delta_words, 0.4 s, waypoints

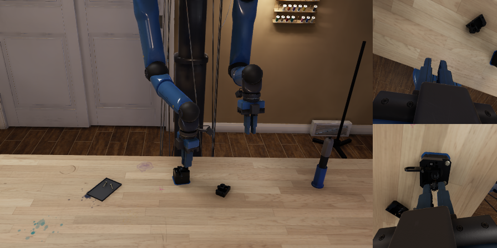R 23 797 1140, -1 100 -1, -46 0 89, 14. L 270 681 1203, 4 98 -21, -97 0 -22, 15. Base. Camera 877, 1 48 88, 100 -3 0

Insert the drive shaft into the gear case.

R left 2 down 2 close 14 L tipaway 0 B501499500
